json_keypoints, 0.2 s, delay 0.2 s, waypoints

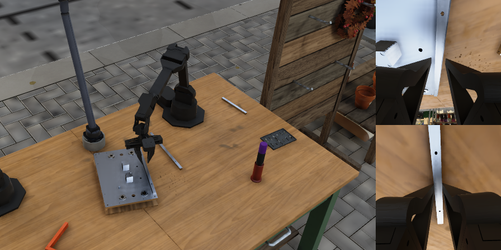R 222 -748 775, 0 -1 -100, -70 72 -1, 11. L 289 75 835, 24 -9 -97, 37 93 1, 23. Camera 1455 -764 2194, -58 52 -63, 63 77 7
{"right": {"points": [222.1, -747.4, 894.6, 233.0, -759.1, 774.7, 211.8, -737.2, 774.5]}, "left": {"points": [260.6, 85.2, 951.4, 297.2, 94.4, 835.5, 281.5, 54.7, 835.3]}}

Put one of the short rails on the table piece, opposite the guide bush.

{"right": {"points": [221.4, -746.4, 895.3, 229.7, -755.2, 775.5, 215.2, -740.1, 775.2]}, "left": {"points": [261.9, 82.4, 960.8, 298.1, 92.4, 844.8, 282.4, 52.7, 844.4]}}
